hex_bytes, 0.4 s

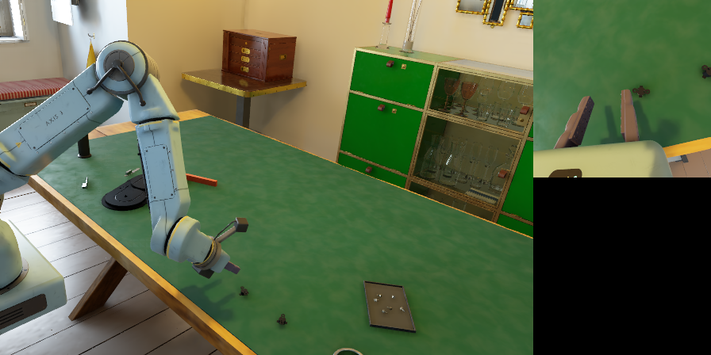R -27 579 767, 56 68 47, 64 0 -77, 42. Base. Camera 640, 3 42 91, 100 -8 0

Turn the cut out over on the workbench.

79AA298956008949C46AD800800800
